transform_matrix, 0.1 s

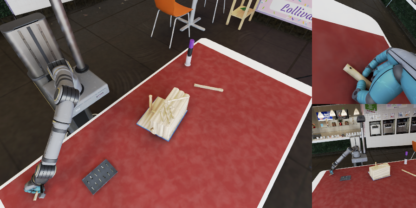R 381 -427 -4, 11 -11 -99, -72 -69 0, 2, tips 14 29 89, 15 50 90, 6 37 55. Base. Camera 922 -210 946, -41 46 -79, 74 67 1
matrix: 0.682 -0.723 0.108 0.381 -0.714 -0.691 -0.113 -0.427 0.156 0.000 -0.988 -0.004; gripper: 0.002; thumb: 0.014 0.029 0.089; index: 0.015 0.050 0.090; middle: 0.006 0.037 0.055
base: 0.000 0.000 0.000

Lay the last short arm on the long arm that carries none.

matrix: 0.682 -0.723 0.106 0.381 -0.715 -0.690 -0.111 -0.426 0.154 0.000 -0.988 -0.005; gripper: 0.000; thumb: 0.014 0.031 0.089; index: 0.015 0.048 0.090; middle: 0.006 0.037 0.056
